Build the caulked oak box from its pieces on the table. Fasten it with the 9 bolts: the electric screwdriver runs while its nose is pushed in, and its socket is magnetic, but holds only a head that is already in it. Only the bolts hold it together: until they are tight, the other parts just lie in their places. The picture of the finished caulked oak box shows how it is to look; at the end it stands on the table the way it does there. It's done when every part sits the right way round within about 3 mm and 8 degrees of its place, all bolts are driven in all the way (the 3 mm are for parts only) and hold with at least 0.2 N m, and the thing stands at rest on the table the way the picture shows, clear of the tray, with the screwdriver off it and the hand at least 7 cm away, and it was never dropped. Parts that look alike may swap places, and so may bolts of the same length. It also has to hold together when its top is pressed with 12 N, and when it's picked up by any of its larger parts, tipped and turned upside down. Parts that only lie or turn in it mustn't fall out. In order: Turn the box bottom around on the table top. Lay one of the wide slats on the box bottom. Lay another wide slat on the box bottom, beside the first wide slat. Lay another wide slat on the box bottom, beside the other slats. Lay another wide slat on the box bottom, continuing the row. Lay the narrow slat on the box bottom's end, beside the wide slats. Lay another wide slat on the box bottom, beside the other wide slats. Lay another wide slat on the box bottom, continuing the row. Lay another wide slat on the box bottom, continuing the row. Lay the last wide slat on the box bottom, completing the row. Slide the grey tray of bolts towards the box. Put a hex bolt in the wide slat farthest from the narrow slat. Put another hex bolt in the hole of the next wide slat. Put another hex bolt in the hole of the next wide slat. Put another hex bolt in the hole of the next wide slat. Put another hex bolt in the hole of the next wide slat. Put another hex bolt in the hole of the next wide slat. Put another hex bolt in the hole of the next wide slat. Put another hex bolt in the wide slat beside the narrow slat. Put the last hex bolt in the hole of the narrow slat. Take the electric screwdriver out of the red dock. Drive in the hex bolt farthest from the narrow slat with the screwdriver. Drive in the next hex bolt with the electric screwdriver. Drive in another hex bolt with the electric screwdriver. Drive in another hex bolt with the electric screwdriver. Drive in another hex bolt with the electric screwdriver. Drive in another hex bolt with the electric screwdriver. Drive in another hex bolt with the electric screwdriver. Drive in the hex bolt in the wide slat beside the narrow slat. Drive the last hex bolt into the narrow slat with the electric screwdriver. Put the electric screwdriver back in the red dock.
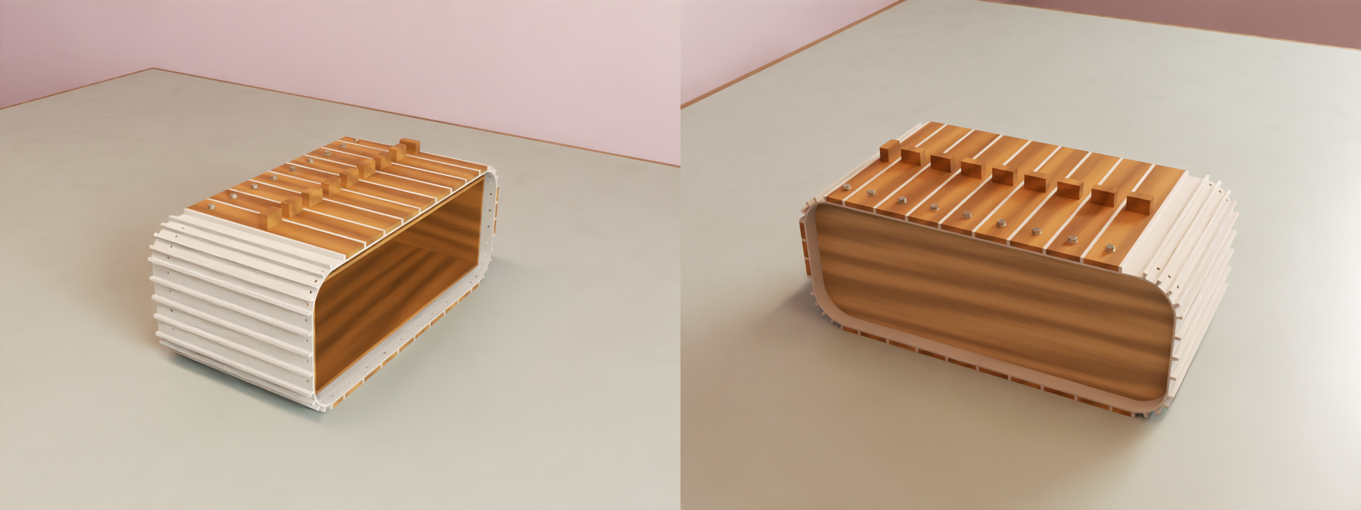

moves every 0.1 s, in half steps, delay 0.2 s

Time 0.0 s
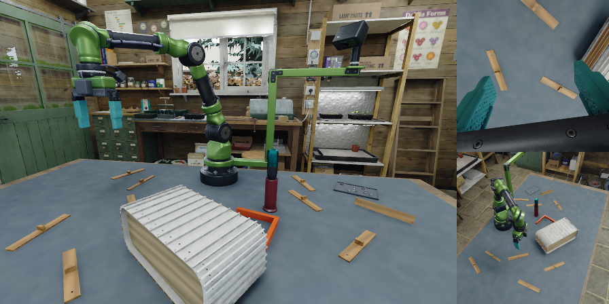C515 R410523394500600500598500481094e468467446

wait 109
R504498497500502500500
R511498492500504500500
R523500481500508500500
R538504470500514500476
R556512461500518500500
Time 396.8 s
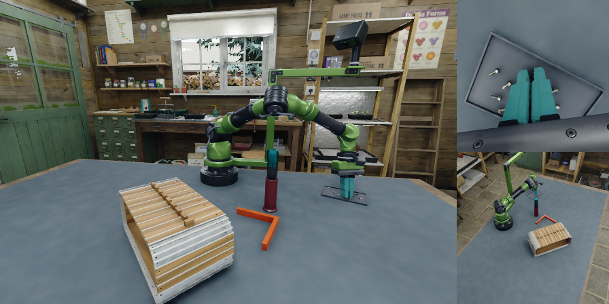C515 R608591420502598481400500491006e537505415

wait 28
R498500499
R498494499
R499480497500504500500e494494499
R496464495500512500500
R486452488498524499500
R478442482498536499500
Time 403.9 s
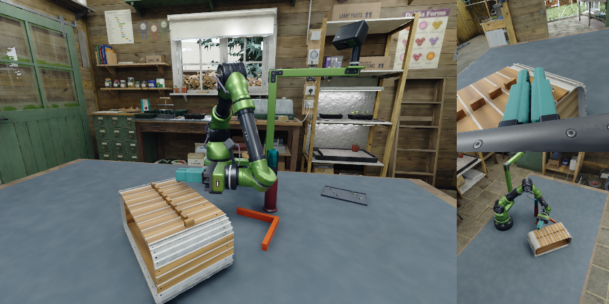C515 R465553381401500511511500599006e502487410

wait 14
R500502500502500496500
R500506500506500492500
R500508500507498490500
R499508502504500493500
R499510502
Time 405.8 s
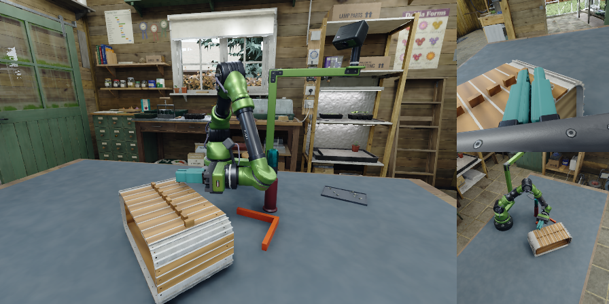C515 R465554381401504511510496599006e501486411

R500510500
R503506499
R502506496
hold
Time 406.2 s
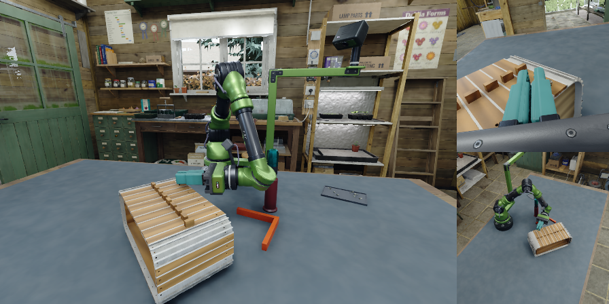C515 R465555381401505511511496599006e501487410

R505504498
R506504501
hold
R505504503
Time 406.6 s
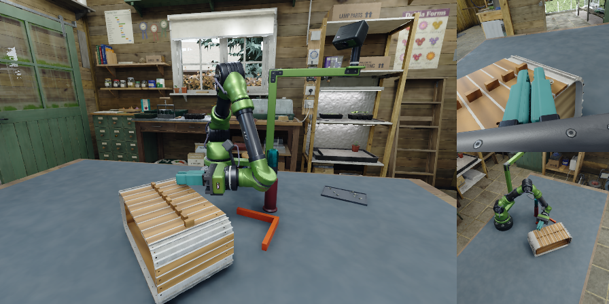C515 R465556381401505511511496599006e501487410

R503502504
R500502504
R498502504
R497502501
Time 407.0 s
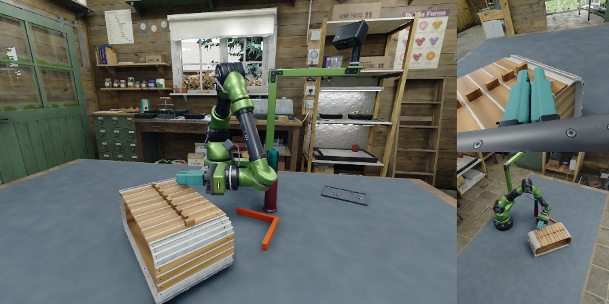C515 R465556381401505511511496599006e501487410

R496502498
hold
R499502497
R501502498
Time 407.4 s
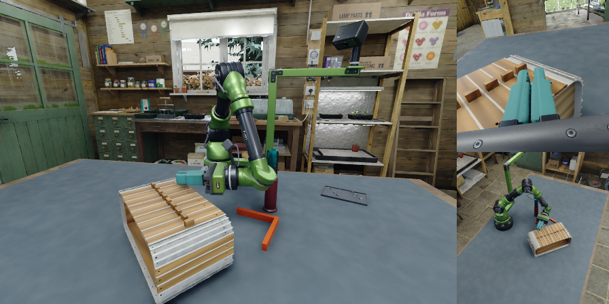C515 R465556381401505511511496599006e501487410

R502504501
hold
hold
R501500503
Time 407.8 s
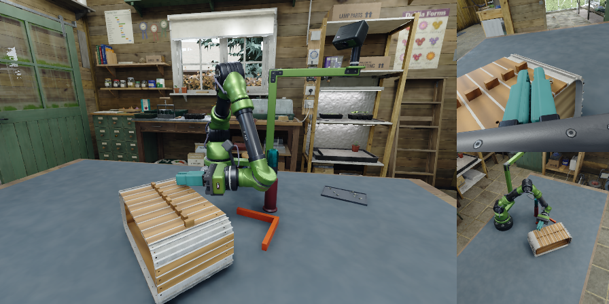C515 R465556381401506511511496599006e501487410

hold
hold
hold
hold
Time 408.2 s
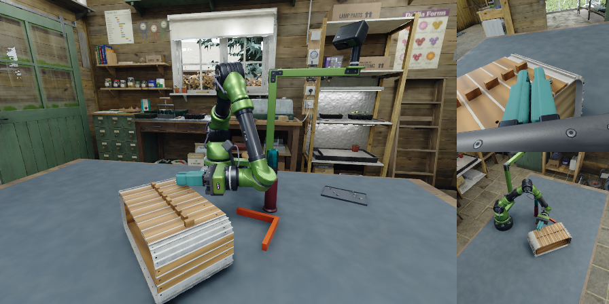C515 R465556381401506511511496599006e501487410

R501502503499500502500
R503502504497500505500
R504504502496500507500
R504504502496502507514
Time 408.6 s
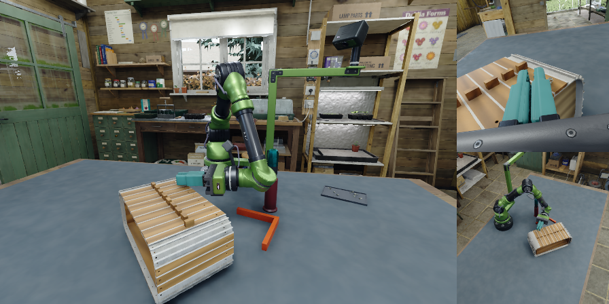C515 R465556381401504510510498599006e501487410

R504502502497502505506
hold
hold
hold
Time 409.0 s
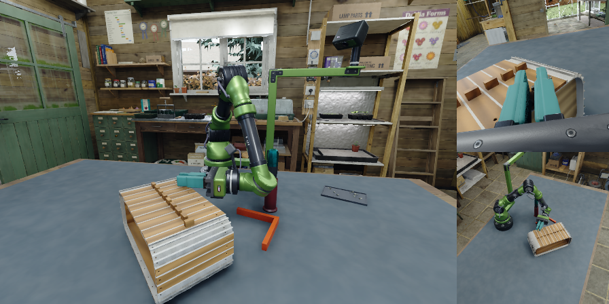C515 R465557381401500511511500599020e503489408

hold
hold
hold
hold
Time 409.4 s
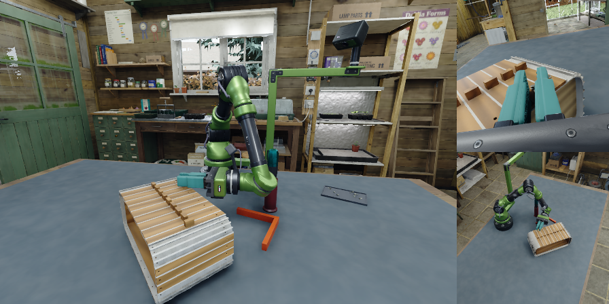C515 R465557381401500511511500599012e503489408

hold
hold
hold
hold
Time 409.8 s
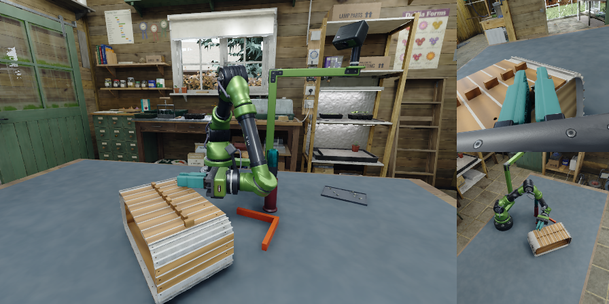C515 R465557381401500511511500599012e503489408

hold
hold
hold
hold
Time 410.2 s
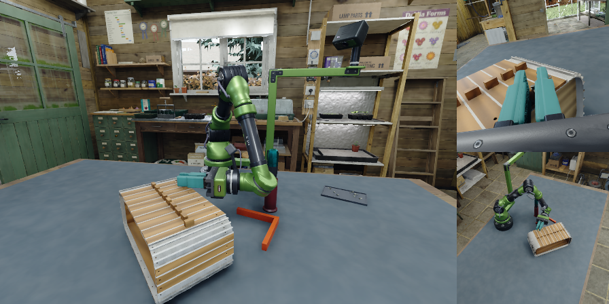C515 R465557381401500511511500599012e503489408

hold
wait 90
R500498500
R500494500
R503486499499500497500e492488507
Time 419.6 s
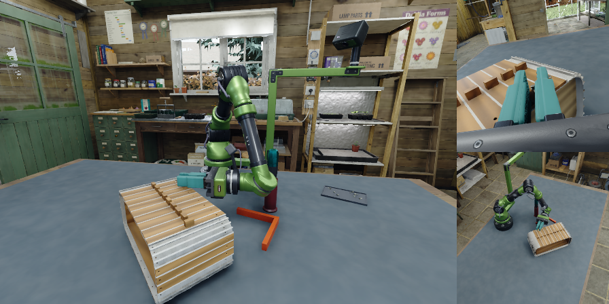C515 R465557381401500511511500599012e503489408

R508478497499498493500
R518468496498496486500
R534460495498496474500
R550456494498494465500
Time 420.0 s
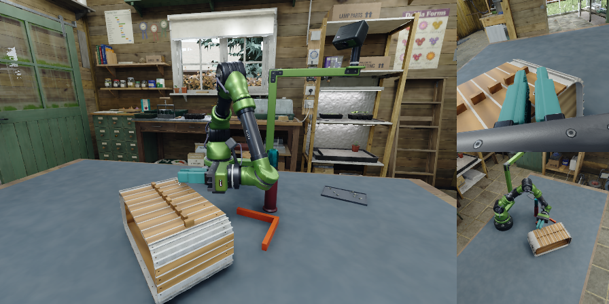C515 R468552381401506509509500600012e501484413

R566454493497492458500
R579452495498490456500
R587454502499490459512
R590458508500490464500e496476543
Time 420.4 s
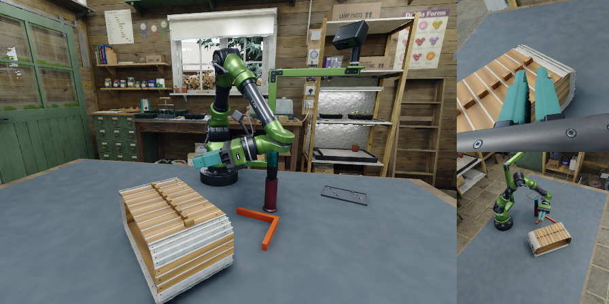C515 R482542380407536503503500600012e498473426

R589460510500490469500
R592466513500492469500
R597474521501492471500
R595480524502490474500
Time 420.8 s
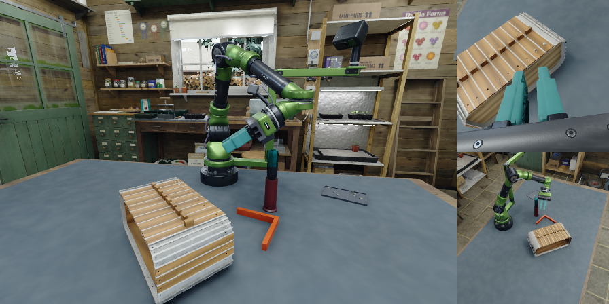C515 R502533382420559496496500600024e499468435

R595486526502490474500
R595494533503490477500
R594502539504490479500
R593510543504490479500
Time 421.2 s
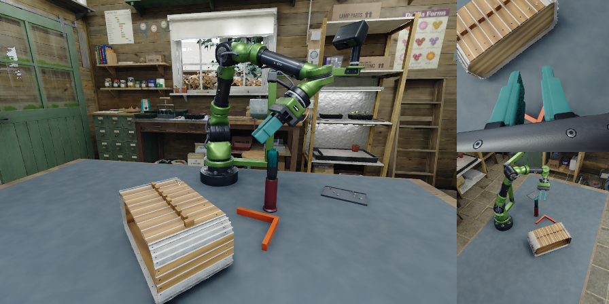C515 R524529388433574492488500599024e502467438

R592518545504490479500
R591524542503490481500e519514481
R588530538502490483500
R586536539504490484500
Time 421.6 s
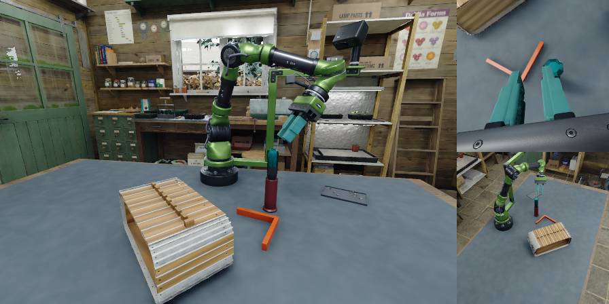C515 R545533398446583489480500598024e507469435

R585540544504490484500
R584544543503488486500
R581550539505488487500
R577556535505488487500
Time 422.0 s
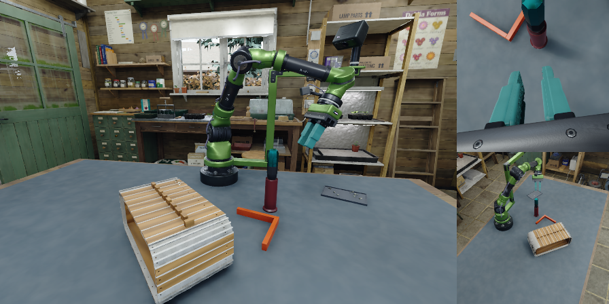C515 R564542407456589487472500596024e515474431

R574560531504488488500
R573566528503486490500e549546475
R573572528503486490500
R569576528503486490500
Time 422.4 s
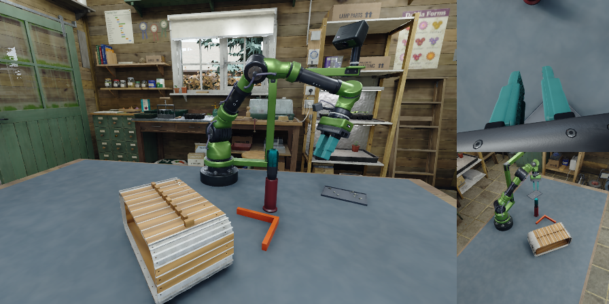C515 R581555415465593486463499593024e526483426

R561580525503484490500
R552580517504484493500
R543576513503484495500
R530568511502486496500
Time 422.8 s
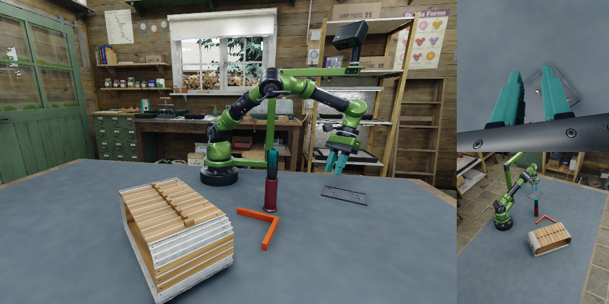C515 R594572421472595485452499588024e537494423

R518556505500490496500e517534489
R509540500499492497500
R504524497
R503512499
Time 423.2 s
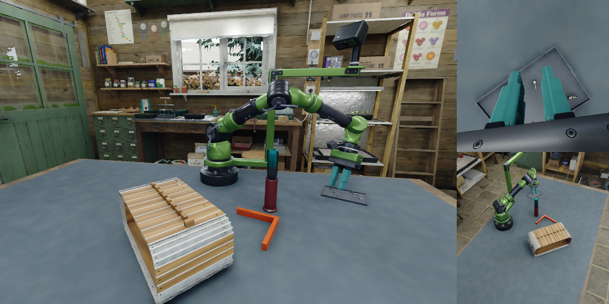C515 R599584423475596484445500584024e542502422

R501504498501500498500
hold
R500498500
hold
